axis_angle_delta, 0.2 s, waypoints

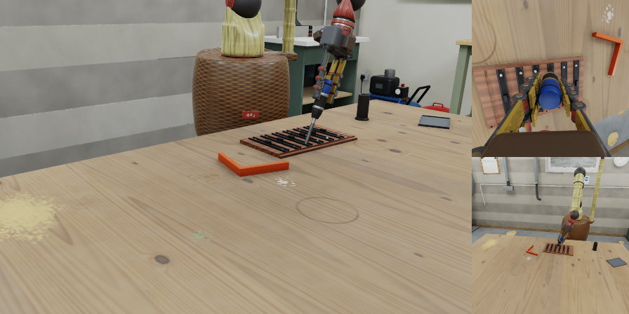R 556 128 148, 22 -31 -93, 41 -83 37, 31. Base. Camera 1772 -333 389, -93 17 -32, 17 98 2

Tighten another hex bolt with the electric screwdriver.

position: 0.0 -0.1 0.8; rotation: 0.80 0.60 -0.05 1.9; gripper: 0.0
base: 0.0 0.0 0.0
